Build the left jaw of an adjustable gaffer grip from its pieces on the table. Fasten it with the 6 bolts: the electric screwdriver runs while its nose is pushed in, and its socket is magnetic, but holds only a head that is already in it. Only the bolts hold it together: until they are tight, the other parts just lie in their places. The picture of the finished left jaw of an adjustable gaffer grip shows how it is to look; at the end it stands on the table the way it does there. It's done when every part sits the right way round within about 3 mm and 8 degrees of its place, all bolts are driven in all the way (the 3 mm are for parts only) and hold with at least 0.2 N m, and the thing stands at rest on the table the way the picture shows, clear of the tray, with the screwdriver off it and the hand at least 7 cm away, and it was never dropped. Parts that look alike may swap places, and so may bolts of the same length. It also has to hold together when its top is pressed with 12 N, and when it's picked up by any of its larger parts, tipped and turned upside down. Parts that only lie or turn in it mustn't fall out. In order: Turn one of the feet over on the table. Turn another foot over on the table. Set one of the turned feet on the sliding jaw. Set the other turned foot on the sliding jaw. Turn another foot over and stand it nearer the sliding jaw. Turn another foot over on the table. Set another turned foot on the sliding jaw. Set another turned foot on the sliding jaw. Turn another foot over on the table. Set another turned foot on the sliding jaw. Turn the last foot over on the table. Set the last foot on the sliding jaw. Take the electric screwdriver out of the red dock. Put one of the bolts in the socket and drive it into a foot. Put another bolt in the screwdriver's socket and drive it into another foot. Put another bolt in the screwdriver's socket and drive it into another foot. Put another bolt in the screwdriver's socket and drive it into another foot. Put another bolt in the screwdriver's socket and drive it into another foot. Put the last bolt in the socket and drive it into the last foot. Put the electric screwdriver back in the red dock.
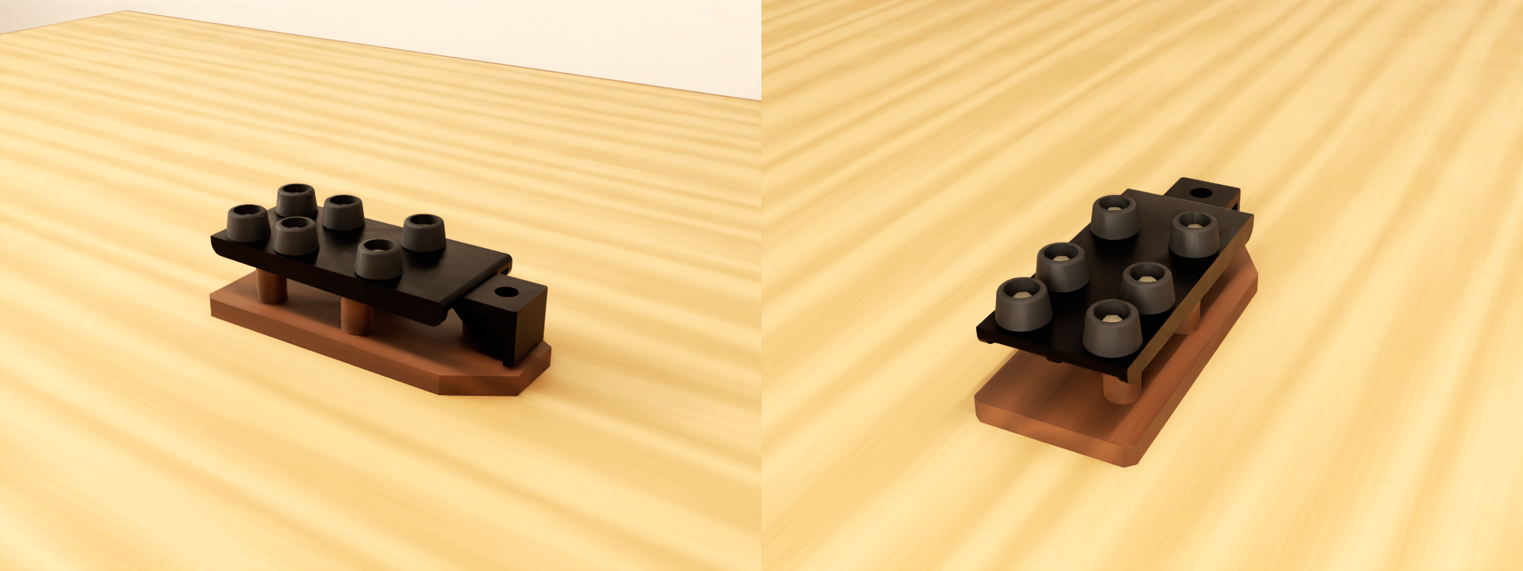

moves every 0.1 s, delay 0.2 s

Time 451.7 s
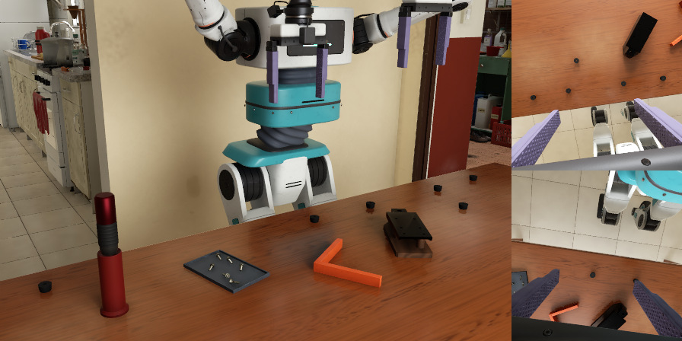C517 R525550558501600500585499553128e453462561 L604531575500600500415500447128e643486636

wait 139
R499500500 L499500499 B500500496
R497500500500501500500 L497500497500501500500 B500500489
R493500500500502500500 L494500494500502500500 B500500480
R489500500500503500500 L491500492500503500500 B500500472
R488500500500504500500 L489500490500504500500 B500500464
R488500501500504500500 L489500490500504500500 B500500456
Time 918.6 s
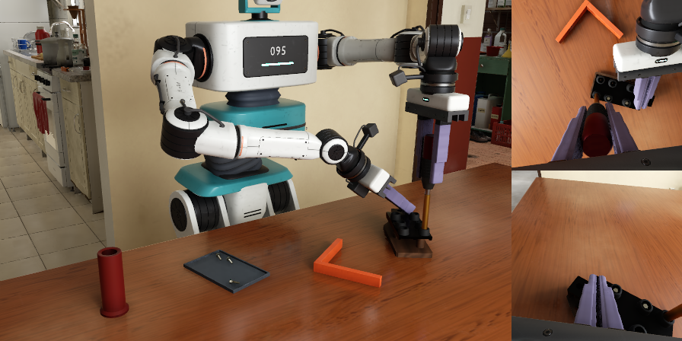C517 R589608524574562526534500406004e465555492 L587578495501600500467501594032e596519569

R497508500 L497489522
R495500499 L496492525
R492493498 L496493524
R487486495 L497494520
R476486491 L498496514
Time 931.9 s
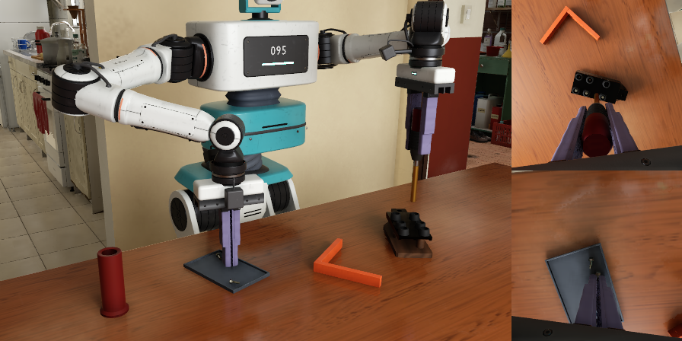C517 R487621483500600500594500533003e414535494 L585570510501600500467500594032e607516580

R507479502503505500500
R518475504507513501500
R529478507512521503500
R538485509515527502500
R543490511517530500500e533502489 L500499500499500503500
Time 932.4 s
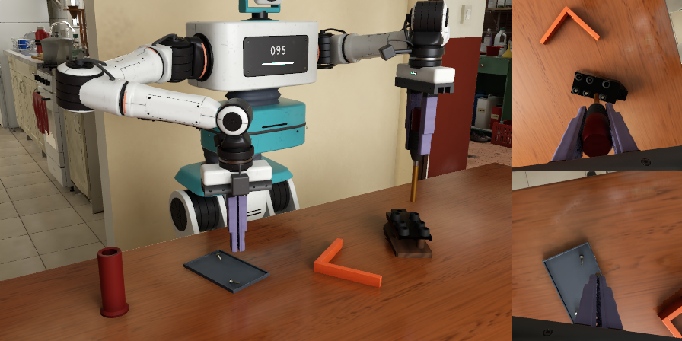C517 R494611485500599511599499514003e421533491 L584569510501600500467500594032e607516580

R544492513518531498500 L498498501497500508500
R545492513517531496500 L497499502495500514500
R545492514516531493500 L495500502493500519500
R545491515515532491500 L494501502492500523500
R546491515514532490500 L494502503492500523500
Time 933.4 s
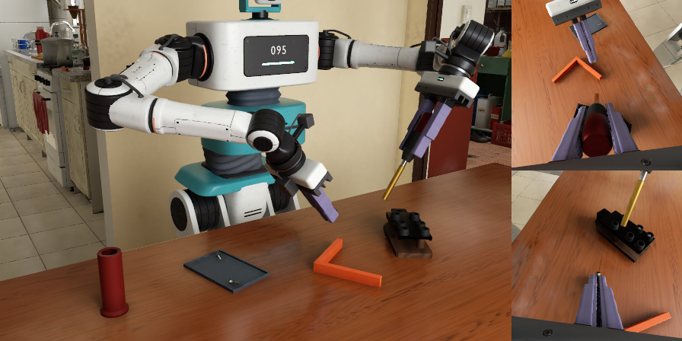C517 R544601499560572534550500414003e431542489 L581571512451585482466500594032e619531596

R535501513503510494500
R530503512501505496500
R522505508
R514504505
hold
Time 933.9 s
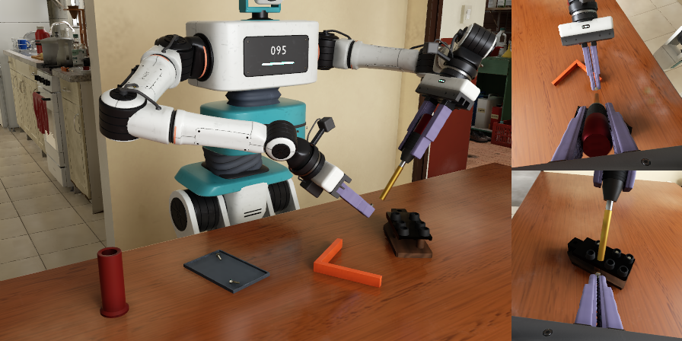C517 R562602505572564526534500406003e439546488 L581571511450585482466500594032e619532596

R501500501
hold
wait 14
L500500500
L499504500
L497507501
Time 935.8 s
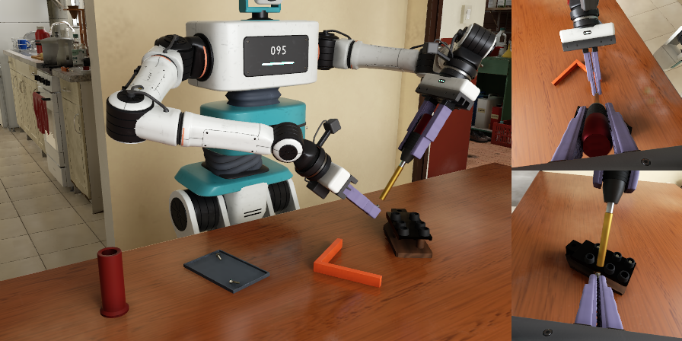C517 R564602505572564526534500406003e440546488 L580571511450585482466500594032e619532596

L498505501
hold
hold
hold
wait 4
L499500499
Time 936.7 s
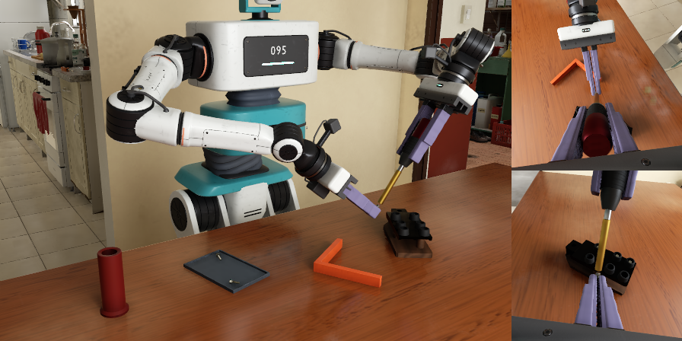C517 R564602505572564526534500406003e440546488 L580574512450585482466500594032e619533597

L498501499
L498501501
hold
L499499500
L499499498
L500500498
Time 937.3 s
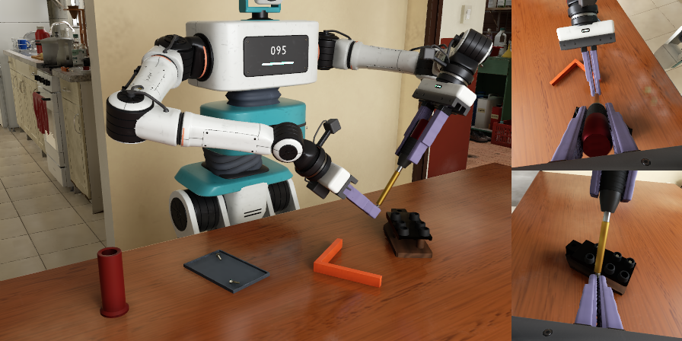C517 R564602505572564526534500406003e440546488 L579574512450585482466500594032e619533597

L501500498
L502500500
L502501501
L501501502
L499500502
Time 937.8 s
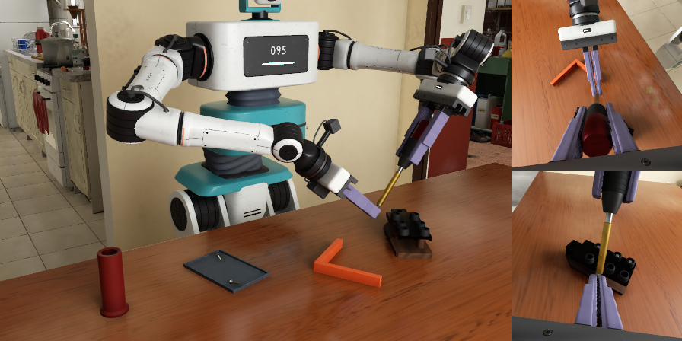C517 R564603505572564526534500406003e440546488 L579574511450585482466500594032e619533596

L498499502
L497499501
L498499499
L498499497
L499500497
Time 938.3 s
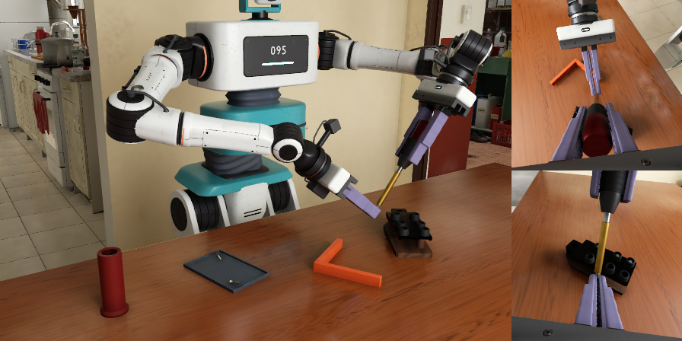C517 R564603505572564526534500406003e440546488 L579575512450585482466500594032e619533596

L501501499
L502502500
L501502501
L500502502
L499501502
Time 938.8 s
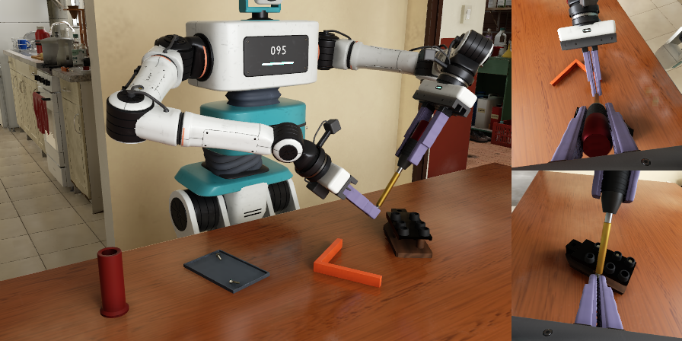C517 R564603505572564526534500406003e441546488 L579575511450585482466500594032e619533596

L498501501
L498501499
hold
hold
hold
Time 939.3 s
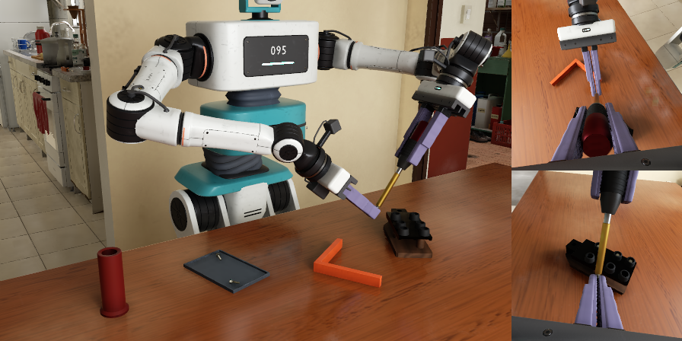C517 R564603505572564526534500406003e441546488 L579575511450585482466500594032e619534596

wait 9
L498502500
L498502499
L497503499
L496504499
L496504499
L497503499
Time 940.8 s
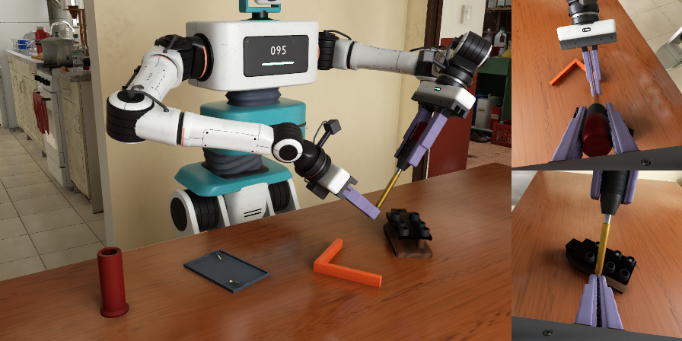C517 R564603505572565526534500406003e441546488 L578576511450585482466500594032e619534596

hold
hold
L499500500
L501498501
hold
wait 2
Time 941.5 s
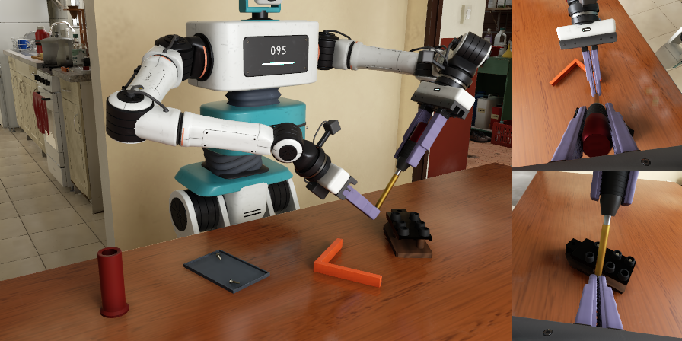C517 R564603505572564526534500406003e440546488 L579575511450585482466500594032e619534596

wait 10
L498502500
L497504499
L496504499
L495505499
L495505499
L495505499
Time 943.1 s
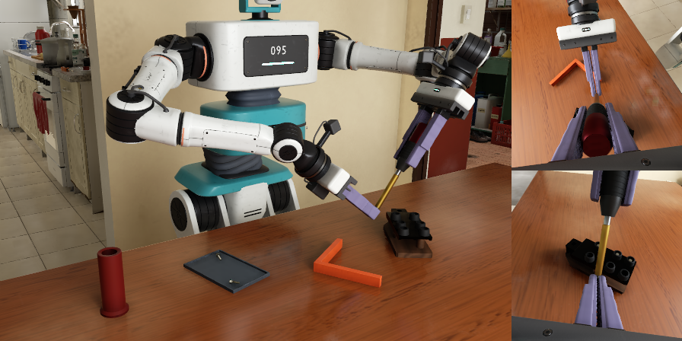C517 R563603505572565526534500406003e440546488 L578576511450585482466500594032e619534596

hold
L498501500
L501497501
L502497501
L500499501
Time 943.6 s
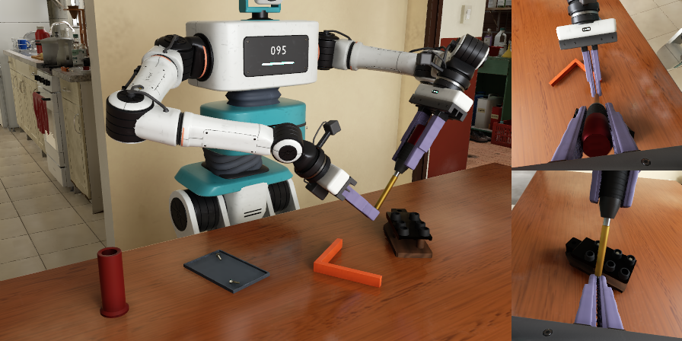C517 R563603505572565526534500406003e440546488 L578576511451585482466500594032e619534596

hold
hold
hold
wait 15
R501499500500501499514
R501499500500501499510
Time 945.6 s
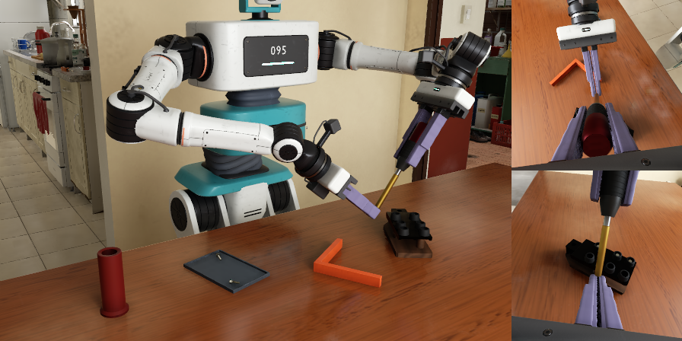C517 R564603505572564526534500406002e441546488 L578576511450585482466500594032e619534596

R501499501500500500500
hold
hold
hold
hold
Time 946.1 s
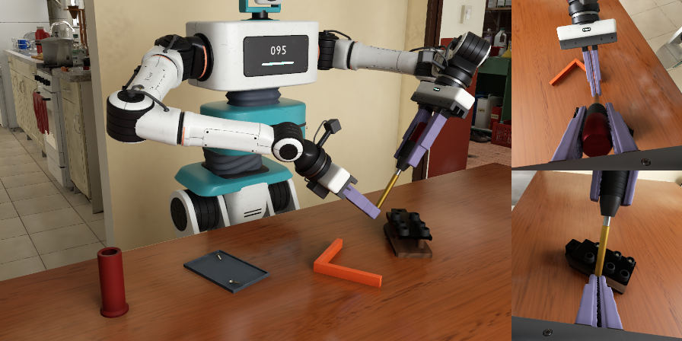C517 R564603505572565525533500406002e441546488 L578576511451585482466500594032e619534596

L499500500
R499501500
hold
hold
hold
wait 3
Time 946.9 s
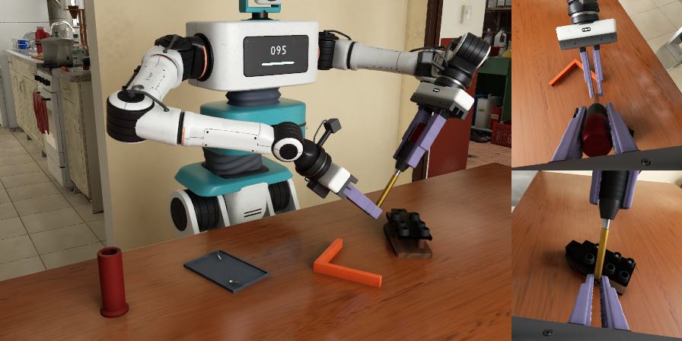C517 R564603505572564525533500406012e441546488 L578576511450585482466500594032e619534596

hold
L502497501
L505492502
L506487503501500497500
L505484505503500490500
R500498499500500500494 L501485506506500483500
R499495497 L497490507509500477500
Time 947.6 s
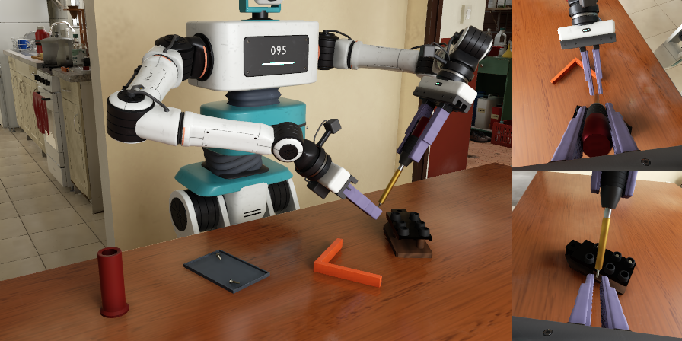C517 R564603505572564525533500406012e441546488 L580571512456588484466500594032e619530596

R505494496e504495498 L494496507510500475500
R519496497 L494501506509500476500
R533499498 L496506505507500481500
R541500498 L498509503503500489500
R543500498 L499509501
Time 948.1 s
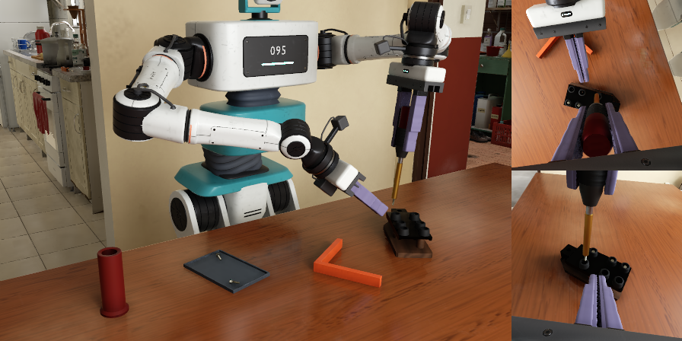C517 R572601504572564526534500406002e448546487 L578570516497600499466500594032e611517583

R539500499 L499505500500500500500
R530503499
R516507499
R506510500
R501508499
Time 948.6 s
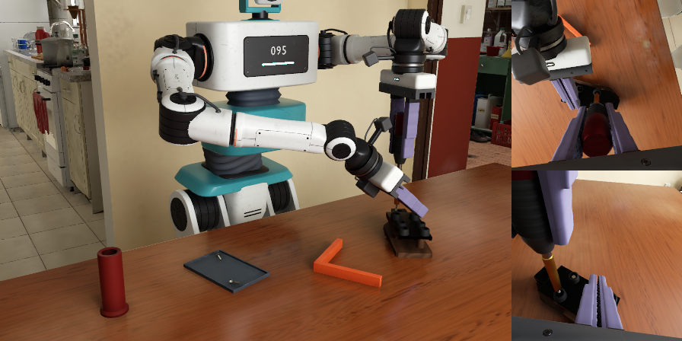C517 R589602503572564526534500406002e466548490 L577573516501600500466501594032e610518583

R500505500
R500503500
hold
hold
hold
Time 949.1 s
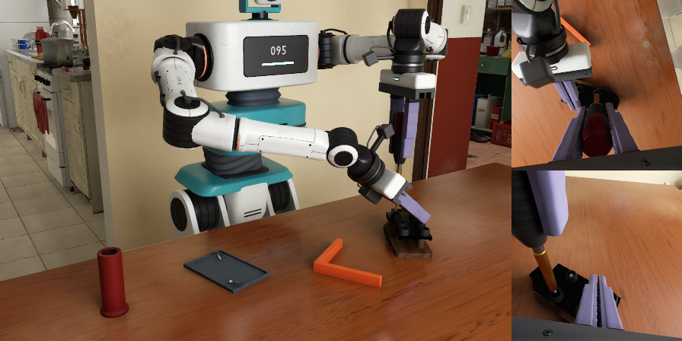C517 R590605503572564525533500406002e466550490 L577573516501600500466501594032e610518583

hold
R500501500
R500503500
R500505500
R500506500500500500500
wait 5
R500507500
hold
hold
hold
hold
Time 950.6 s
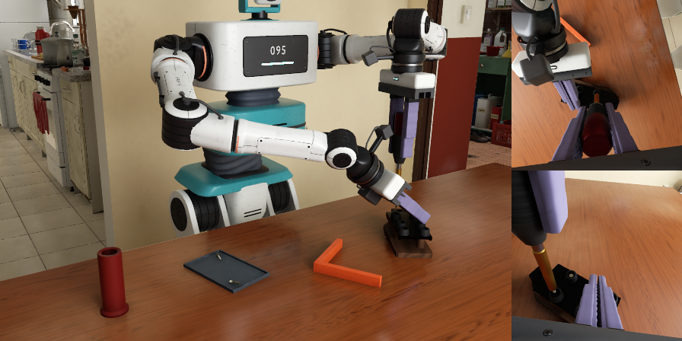C517 R590605503573563526533500406003e466551490 L577573516501600500466501594032e610518583

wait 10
R500508500
hold
hold
hold
hold
hold
hold
hold
L501501500
L502503501
L503505500
L502505500
L501504499
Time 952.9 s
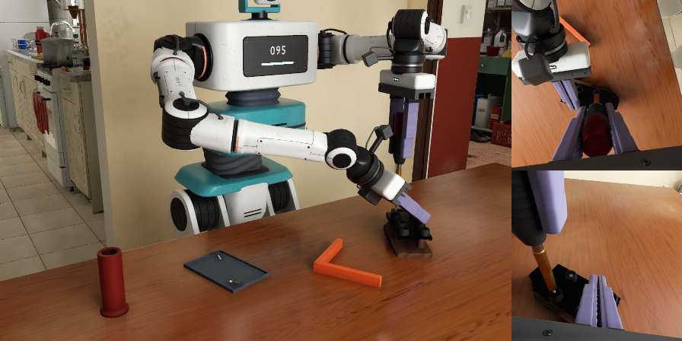C517 R590605503573563526533500406003e466551490 L578574516501600500466501594032e610519583

L501504499
hold
L500501500
hold
hold
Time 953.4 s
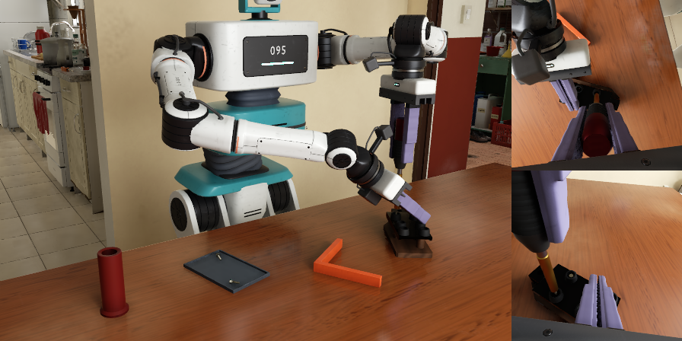C517 R590605503573563526533500406003e466551490 L578576516501600500466501594032e611519583

hold
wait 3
L501501499
L501502499
L501502499
L501502499
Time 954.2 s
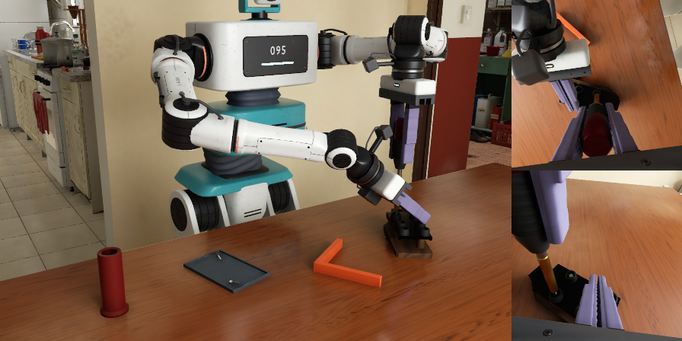C517 R590605503573563526533500406003e466551490 L578576516501600500466501594032e611520583

L500502500
L500502500
L500503500
L501500499
hold
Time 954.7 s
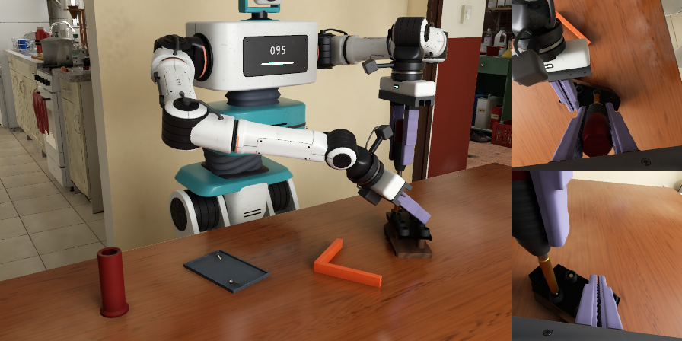C517 R590605503573563526533499406003e466551490 L578577516501600499466501594032e611520583

hold
L500500500
hold
hold
hold
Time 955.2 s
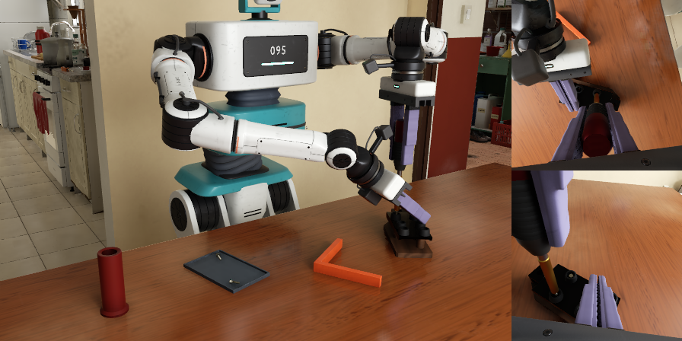C517 R590605503573563526533499406003e466551490 L578577516501600500466501594032e611520583

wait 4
L501501500
hold
L501502500
hold
L500501499
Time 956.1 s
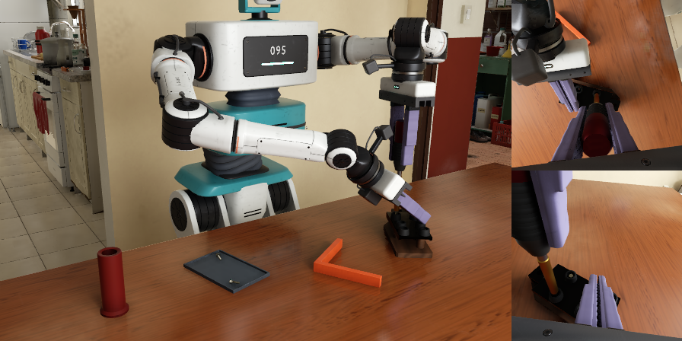C517 R590605503573563526533499406003e466551490 L578577516501600499466501594032e611520583

hold
hold
L501500500
hold
hold
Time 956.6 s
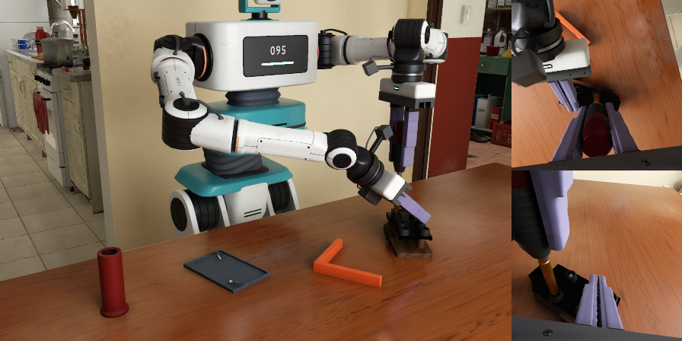C517 R590605503573563526533499406002e466551490 L578578516501600500466501594032e611520583

L500501499
hold
L501501500
L502501500
L501502499
L501502499
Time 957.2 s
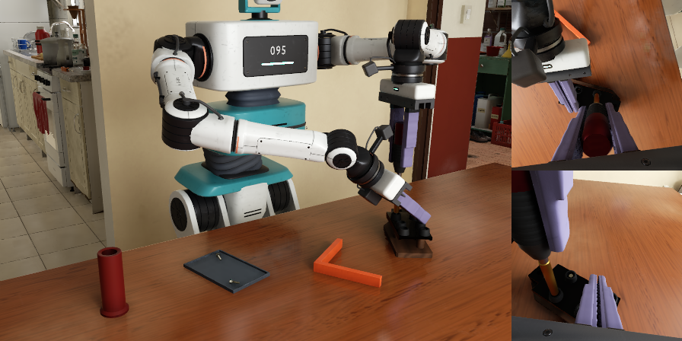C517 R590605503574563526533499406002e466551490 L578578516501600500466501594032e611521583

L500502500
L500502500
L501502500
L501503499
L501504499
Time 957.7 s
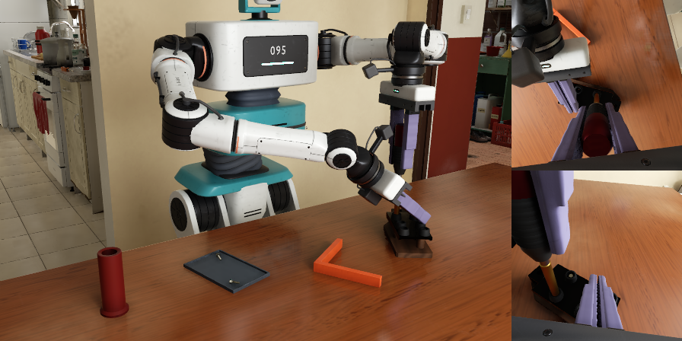C517 R590605503574563526533499406002e466551490 L578579516501600499466501594032e611521583

L500505500
L501500500
L501499499
hold
hold
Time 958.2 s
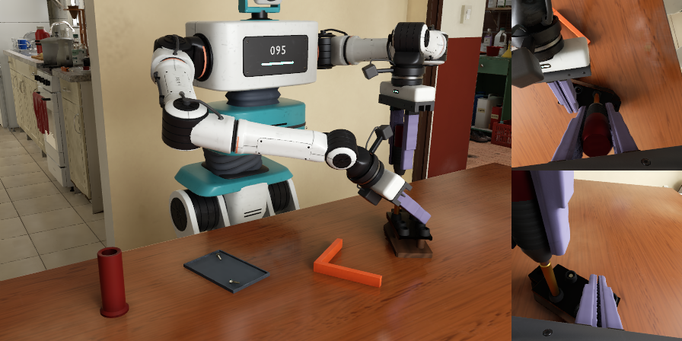C517 R590605503574563526533499406002e466551490 L578579516501600499466501594032e611521583

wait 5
L501500500
L501501501
hold
L500501501
L499501500
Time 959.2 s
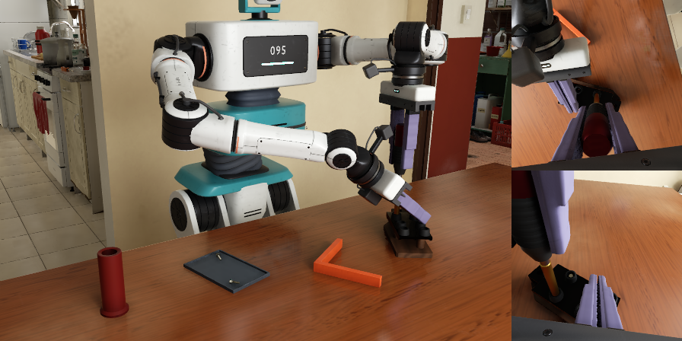C517 R590605503574563526533499406002e466551490 L578579516500600499466501594032e611521584

L499501499
hold
L501501498
hold
L502502499
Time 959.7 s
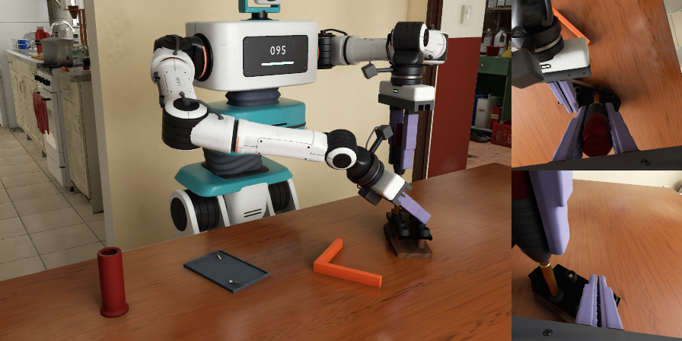C517 R590605503574563526533499406002e466551490 L578579516501600499466501594032e611521583

L502502500
L502502501
R499509500
L501502500
hold
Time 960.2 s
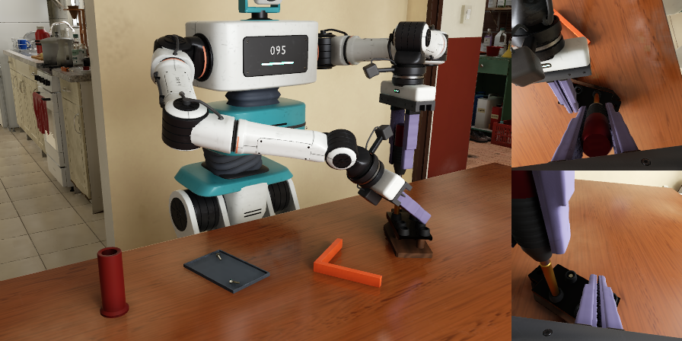C517 R590605503574563526533499406002e466551490 L578579516500600499466501594032e611521584

L500502499
hold
hold
L501502500
hold
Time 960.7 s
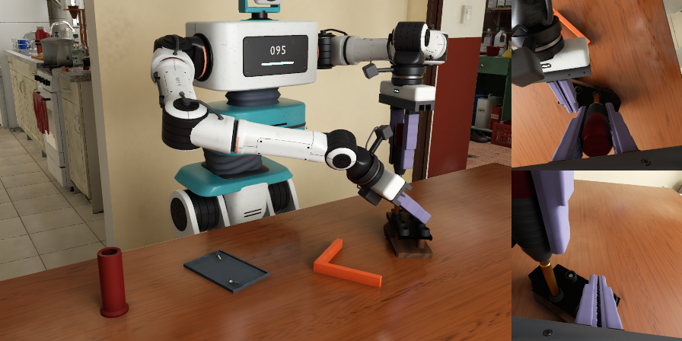C517 R590605503574563526533499406002e466551491 L578579516501600499466501594032e611521583

hold
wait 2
L501504500
L501506500
hold
L501505499
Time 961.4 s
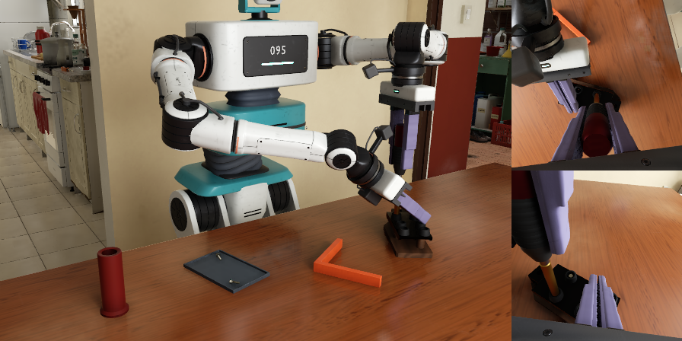C517 R590605503574563526533499406002e466551491 L578580516501600499466501594032e611521583

L501506499
hold
L501506500
L501506500
L501506500
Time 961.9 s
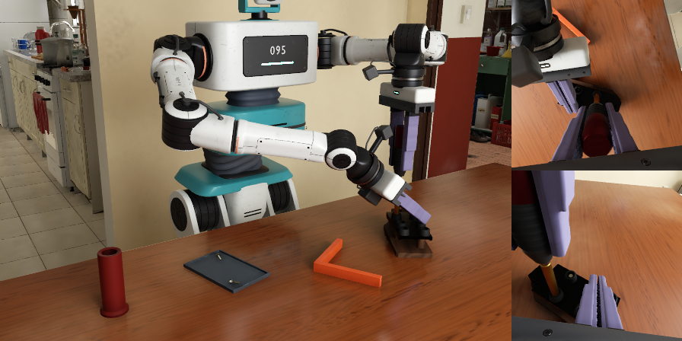C517 R590605503574563526533499406002e466551491 L578580516501600499466501594032e611522583

L501506500
L501507500
hold
hold
hold
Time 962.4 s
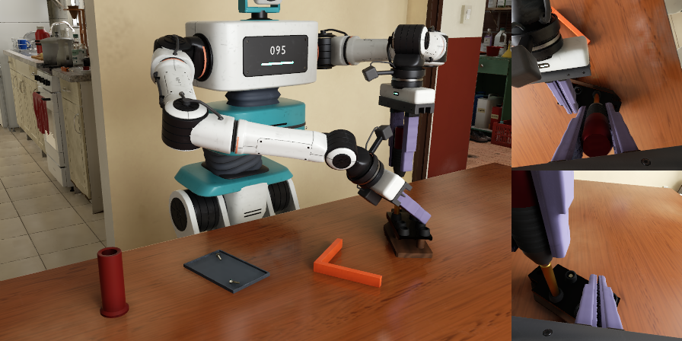C517 R590605503574563526533499406002e466551491 L578581516501600499466501594032e611522583

L501506499
L501507499
hold
hold
hold
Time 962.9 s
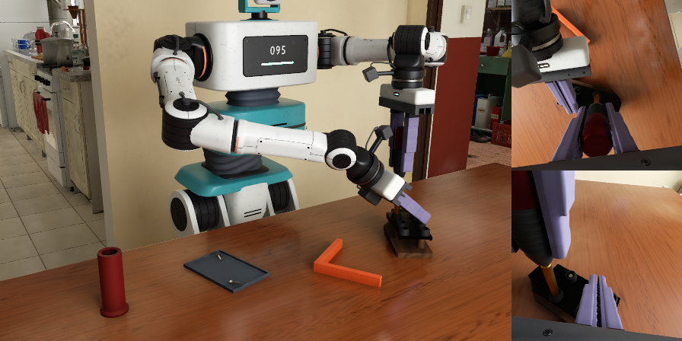C517 R590605503574563526533499406002e466551491 L578581516501600500466501594032e611522583

L501507500
hold
hold
hold
L501507500
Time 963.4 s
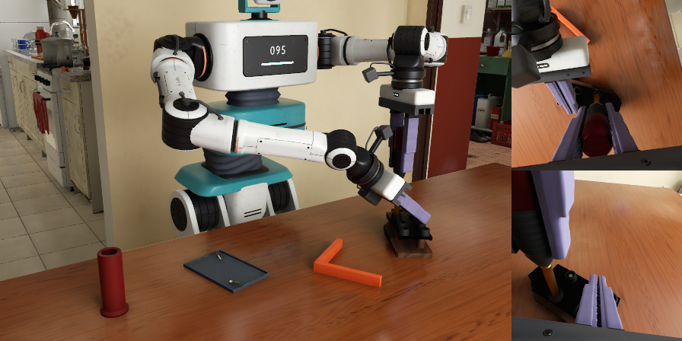C517 R590605503574563526533499406002e466551491 L578581516501600499466501594032e611522583

hold
hold
hold
L501507500
hold
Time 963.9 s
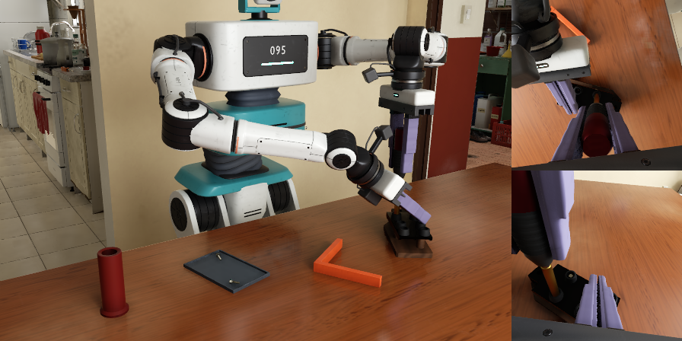C517 R590605503574563526533499406002e466551491 L578581516501600499466501594032e611522583

hold
hold
L501507500
hold
hold
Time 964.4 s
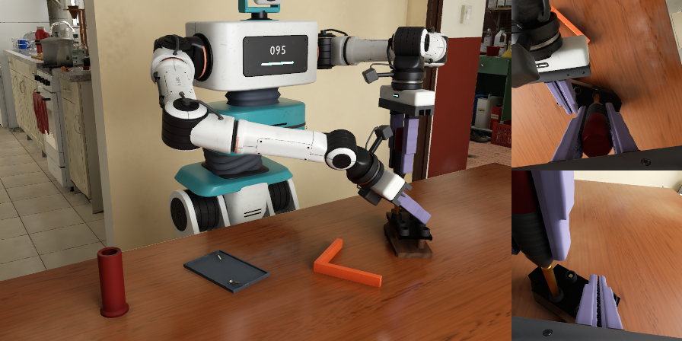C517 R590605503574563526533499406002e466551491 L578582516500600499465501594032e611522584

hold
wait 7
Le499514498
hold
hold
hold
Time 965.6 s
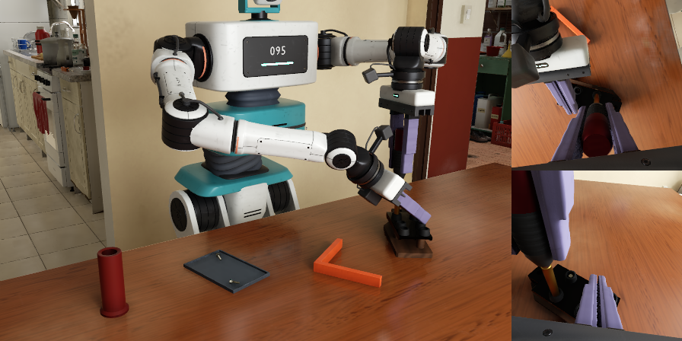C517 R590605503574562525533499406002e466552490 L578582516501600499466501594032e611525583

hold
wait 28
L500500500501500500500
L500492500
L501484499
L503476498
